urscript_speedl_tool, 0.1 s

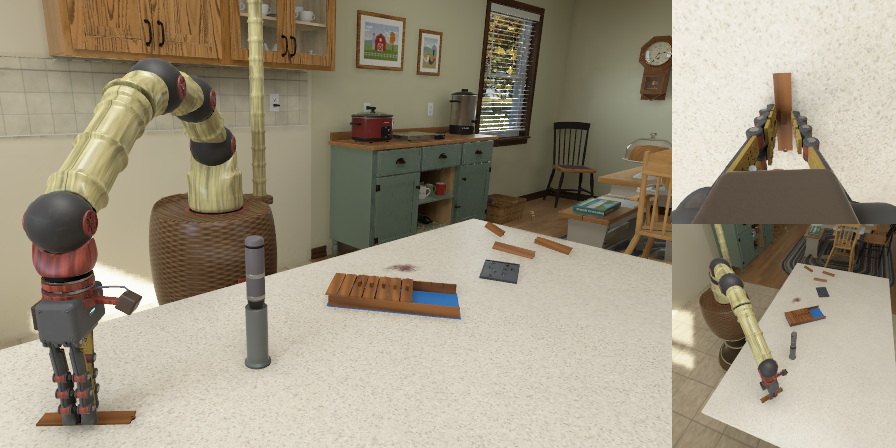R -362 447 596, -1 100 -1, -6 0 100, 22. Base. Camera 474, 0 27 96, 100 -2 0

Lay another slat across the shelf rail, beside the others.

speedl(in_tool([0.004, -0.004, 0.000, 0.00, 0.00, 0.00]), a=5)
rq_move(243)
set_base([0.000, 0.000, 0.00])
